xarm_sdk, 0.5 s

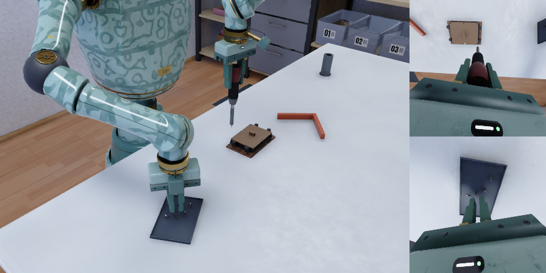R 527 -327 805, 0 1 -100, 62 79 1, 10. L 431 3 979, -1 0 -100, -15 -99 0, 34. Base. Camera 1022 -779 1446, -55 62 -55, 75 67 0
right.set_servo_cartesian([527.2, -327.0, 804.7, 179.7, -0.5, 141.9])
right.set_gripper_position(74)
left.set_servo_cartesian([431.2, 2.8, 979.0, 179.9, 0.6, -8.7])
left.set_gripper_position(264)
base.move(0.0, 0.0, 0.0)

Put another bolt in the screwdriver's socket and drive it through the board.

right.set_servo_cartesian([530.8, -334.6, 787.1, 179.8, 0.0, 142.4])
right.set_gripper_position(75)
left.set_servo_cartesian([432.0, 7.7, 952.2, 179.9, 0.6, -0.2])
left.set_gripper_position(189)
base.move(0.0, -0.1, 0.0)
